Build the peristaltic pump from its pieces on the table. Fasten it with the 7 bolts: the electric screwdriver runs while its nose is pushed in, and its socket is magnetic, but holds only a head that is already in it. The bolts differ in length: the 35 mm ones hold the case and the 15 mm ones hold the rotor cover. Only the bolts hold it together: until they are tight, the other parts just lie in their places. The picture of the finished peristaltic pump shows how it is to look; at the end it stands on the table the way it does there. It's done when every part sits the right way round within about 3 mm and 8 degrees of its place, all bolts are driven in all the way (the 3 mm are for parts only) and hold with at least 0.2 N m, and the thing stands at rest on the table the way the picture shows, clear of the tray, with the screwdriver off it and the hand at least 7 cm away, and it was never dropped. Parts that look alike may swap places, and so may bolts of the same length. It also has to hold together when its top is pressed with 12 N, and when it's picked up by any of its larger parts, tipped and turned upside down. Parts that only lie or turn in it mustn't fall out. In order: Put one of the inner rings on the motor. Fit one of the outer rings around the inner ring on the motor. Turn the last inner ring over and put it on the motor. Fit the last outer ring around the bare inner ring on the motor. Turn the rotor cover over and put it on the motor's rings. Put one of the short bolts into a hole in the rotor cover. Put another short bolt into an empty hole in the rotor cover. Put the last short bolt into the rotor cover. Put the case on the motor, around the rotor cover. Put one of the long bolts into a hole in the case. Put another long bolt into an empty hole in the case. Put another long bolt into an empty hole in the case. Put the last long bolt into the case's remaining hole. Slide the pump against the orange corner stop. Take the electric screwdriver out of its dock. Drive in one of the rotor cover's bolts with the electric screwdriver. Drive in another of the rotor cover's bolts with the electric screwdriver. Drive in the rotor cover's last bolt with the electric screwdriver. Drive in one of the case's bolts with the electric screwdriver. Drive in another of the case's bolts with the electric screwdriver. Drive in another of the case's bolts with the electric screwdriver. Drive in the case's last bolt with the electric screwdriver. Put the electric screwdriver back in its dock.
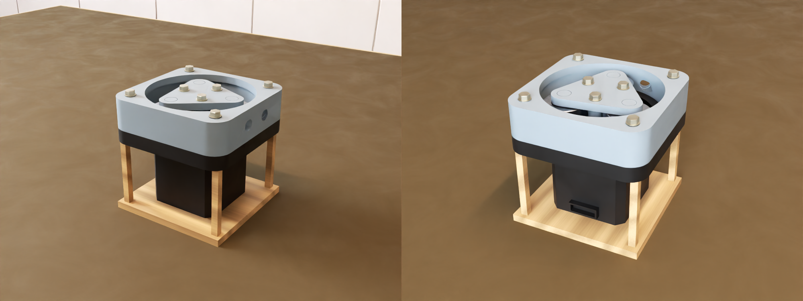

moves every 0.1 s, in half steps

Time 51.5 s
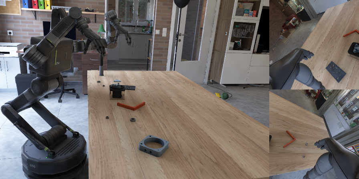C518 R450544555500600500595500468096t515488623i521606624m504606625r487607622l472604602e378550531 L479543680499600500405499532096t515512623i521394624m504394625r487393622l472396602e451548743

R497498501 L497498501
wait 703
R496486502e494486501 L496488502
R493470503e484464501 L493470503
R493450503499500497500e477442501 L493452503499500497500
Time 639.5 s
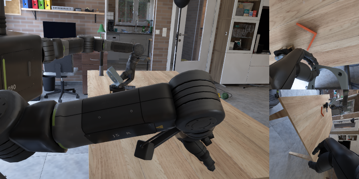C518 R546567354558581507475510596011t515529625i515566625m506543574r490540566l478539560e454542333 L484586562425552458466416457010t518465624i524440625m506441625r490457556l479458551e435534564

L484500545522468503500
L481498545522468503500
L480498542523468502500
L480498542523468502500
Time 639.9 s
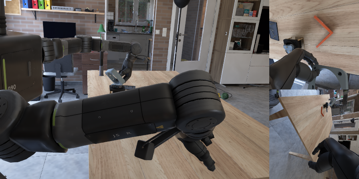C518 R546567354558581507474510596011t515529625i515566625m506543574r490540566l479539560e454542333 L481587571436558450480424438010t517465624i524441625m506441625r490457556l479458551e431534565

L482498544523468502500
L482498544523468502500
L482496544524470500500t499482494
L482496544524468500500
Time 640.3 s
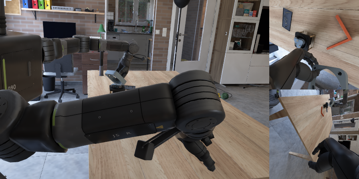C518 R546567354558581507475510596011t515529625i515566625m506543574r490540566l478539560e454542333 L479587580447567447497436423010t517466624i524441625m506441625r490457556l479458551e428534566

L482494544524468500500
L483494542524468500500t499481493
L480496542524470500500
L479496544524470497500
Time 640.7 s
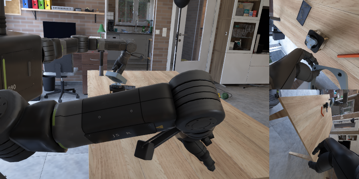C518 R546567354558581507475510596011t515529625i515566625m506543574r490540566l478539560e454542333 L476588589460576449516451414010t517466624i524441625m506441625r490457556l479458551e426534567

L480494542524470497500
L482492544526468498500
L482492544526470498500
L482494544525470495500i498509497
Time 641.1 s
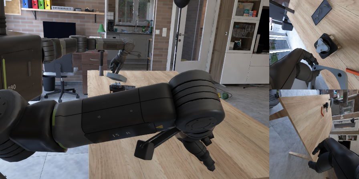C518 R546567354558581507475510596011t515529625i515566625m506543574r490540566l478539560e454542333 L474587599472585456534466412010t517466624i524441625m506441625r490457556l479458551e423535567

L482494541525470495500
L482492541526470494500
L483492539526470494500
L484494537526470494500
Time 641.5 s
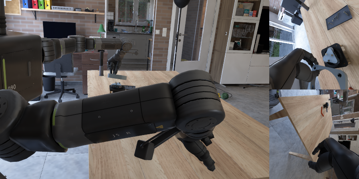C518 R546567354558581507474510596011t515529625i515566625m506543574r490540566l478539560e454542333 L471587609484593468552480417010t516466624i524441625m506441625r490457556l479458551e421535567

L482496536526470494500e494508501
L482496536526470494500
L481494535527472492500
L483498532526474494500
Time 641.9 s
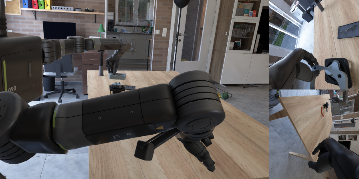C518 R546568354558581507475510596011t515529625i515566625m506543574r490540566l479539560e454543333 L469587616493598481566490426010t516466624i524441625m506441625r490457556l479458551e420536568

L483506527523476494500
L487514525519480494500
L489522519513484495500
L492526512509490497500
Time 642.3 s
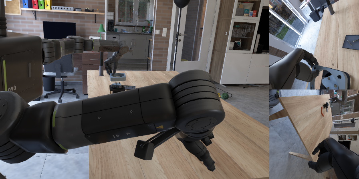C518 R546567354558581507475510596011t515529625i515566625m506543574r490540566l479539560e454543333 L467590623500600496577498437010t516466624i524441625m506440625r490457556l479458551e419536568

L495526504507494497500
L497520501
L498514499
L499508497
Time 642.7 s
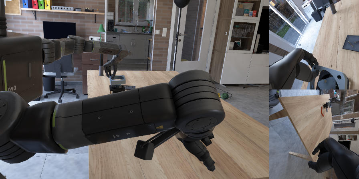C518 R546567354558581507475510596011t515529625i515566625m506543574r490540566l479539560e454543333 L466596624501600500580499440010t516466624i524441625m506440625r490457556l479458551e420536568

hold
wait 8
Lt501481493
Lm500511494
hold
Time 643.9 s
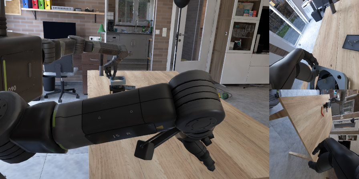C518 R546567354558581507475510596011t515529625i515566625m506543574r490540566l479539560e454543333 L467597624501600500580499440010t516466624i524441625m506440625r490457556l479458551e420536568

hold
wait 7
Lt502481493
Li497509497
hold
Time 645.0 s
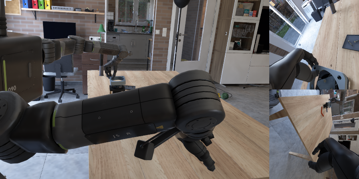C518 R546567354558581507475510596011t515529625i515566625m506543574r490540566l478539560e454543333 L467597624501600500580499440010t516466624i524441625m506440625r490457556l479458551e420536568

hold
hold
Lt501481493
hold
hold
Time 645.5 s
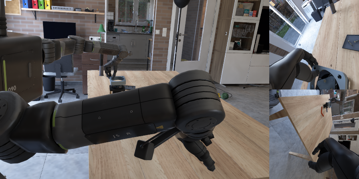C518 R546567354558581507475510596011t515529625i515566625m506543574r490540566l479539560e454543333 L467597624501600500580499440011t516466624i523441625m506440625r490457556l479458551e420536568

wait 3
Li499510497
hold
hold
Lt500481493
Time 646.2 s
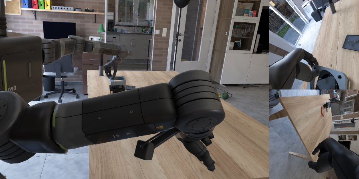C518 R546567354558581507475510596011t515529625i515566625m506543574r490540566l479539560e454543333 L467597624501600500580499440010t516466624i524441625m506440625r490457556l479458551e420536568

hold
hold
Lt501481493
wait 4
Lm500511495
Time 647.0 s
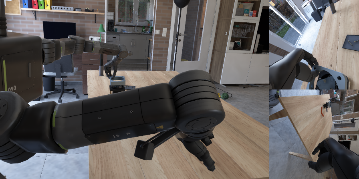C518 R546567354558581507475510596011t515529625i515566625m506543574r490540566l479539560e454543333 L467597624501600500580499440010t515466624i524441625m506440625r490457556l479458551e420536568

Lt502481493
hold
hold
hold
hold
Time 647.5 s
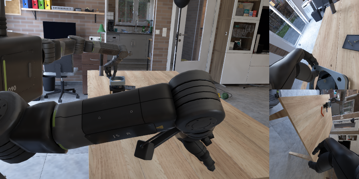C518 R546567354558581507475510596011t515529625i515566625m506543574r490540566l479539560e454543333 L467597624501600500580499440011t515466624i524441625m507440625r490457556l479458551e420536568

hold
hold
hold
hold
Lt503480493
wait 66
Lt503480493
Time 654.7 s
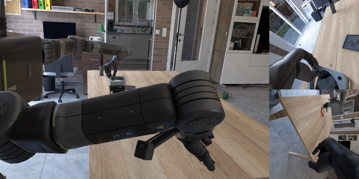C518 R546567354558581507475510596011t515529625i515566625m506543574r490540566l479539560e454543333 L467597624501600500580499440011t516466624i524441625m507440625r490457556l479458551e420536568

L498498499497500501500
L498500499493500503500i498510496
L497504501491498503500t502480493
L497510501487498505500t501480493
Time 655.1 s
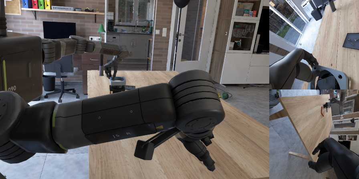C518 R546567354558581507475510596011t515529625i515566625m506543574r490540566l479539560e454543333 L466598624499600495580498440011t517467624i524441625m507441625r490457556l479458551e423536567

L497514501488500504500
L496516499492500502500
L496514499497500501500i498509497
L497510498
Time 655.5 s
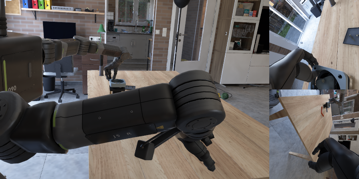C518 R546567354558581507474510596011t515529625i515566625m506543574r490540566l479539560e454543333 L466601625497599489580496441011t517467624i524441625m507441625r490457556l479458551e427537566

L498508496
L499504497
L499502497
L498498499
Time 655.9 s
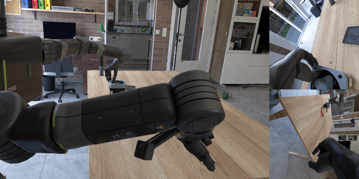C518 R546567354558581507475510596011t515529625i515566625m506543574r490540566l479539560e454543333 L466603624496599489580496440011t517467624i524441625m507441625r490457556l479458551e428537566

hold
hold
hold
hold
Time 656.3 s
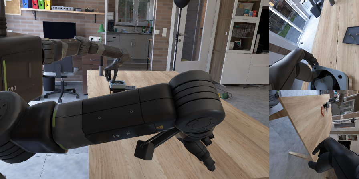C518 R546567354558581507475510596011t515529625i515566625m506543574r490540566l479539560e454543333 L466603624496599489580496440011t517467624i524441625m507441625r490457556l479458551e428537566

hold
Lt500480493
hold
hold
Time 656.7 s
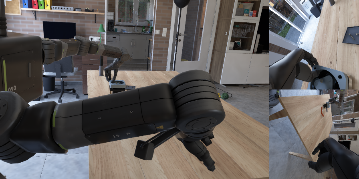C518 R546567354558581507475510596011t515529625i515566625m506543574r490540566l479539560e454543333 L466603624496599489580497440011t517467624i524441625m507440625r490457556l479458551e428537566

hold
hold
hold
hold
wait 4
